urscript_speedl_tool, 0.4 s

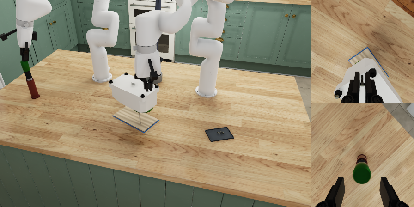R -675 556 1229, -24 96 -14, -51 0 86, 58. L -31 555 920, 2 100 -6, -96 0 -28, 8. Camera 815, 0 58 82, 100 0 0

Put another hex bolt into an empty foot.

speedl(in_tool([0.000, 0.000, 0.000, 0.00, 0.00, 0.00]), a=5) # right
rq_move(88) # right
speedl(in_tool([-0.012, 0.045, 0.009, 0.00, -0.12, 0.04]), a=5) # left
rq_move(255) # left
